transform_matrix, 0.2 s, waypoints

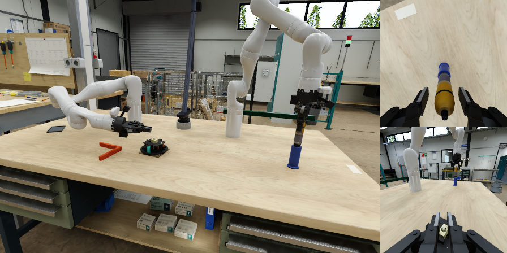R 440 -53 115, -29 95 -14, 96 29 0, 13. L 379 610 187, -1 -1 -100, 94 -34 0, 56. Camera 1278 377 410, -93 -24 -29, -26 96 3
right matrix: -0.041 0.956 -0.290 0.440 0.139 0.293 0.946 -0.053 0.989 -0.001 -0.145 0.115; gripper: 0.013
left matrix: 0.339 0.941 -0.006 0.379 0.941 -0.339 -0.007 0.610 -0.009 -0.004 -1.000 0.187; gripper: 0.056

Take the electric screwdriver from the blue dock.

right matrix: -0.040 0.956 -0.291 0.442 0.138 0.294 0.946 -0.059 0.990 -0.002 -0.143 0.127
left matrix: 0.340 0.941 -0.003 0.380 0.941 -0.340 -0.005 0.609 -0.006 -0.001 -1.000 0.177
